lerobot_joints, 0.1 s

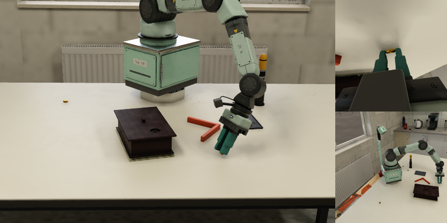R joints 10 71 -8 75 -30 42 -59, 520 -274 25, -15 -43 -89, 94 -34 0, 20. Camera 1315 -1418 710, -62 69 -38, 74 68 2
{"j1.pos": 10.1, "j2.pos": 70.7, "j3.pos": -8.1, "j4.pos": 74.6, "j5.pos": -30.2, "j6.pos": 42.4, "j7.pos": -59.5, "grip.pos": 21}

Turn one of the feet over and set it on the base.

{"j1.pos": 18.0, "j2.pos": 68.5, "j3.pos": -1.1, "j4.pos": 76.1, "j5.pos": -27.2, "j6.pos": 39.3, "j7.pos": -67.0, "grip.pos": 18}
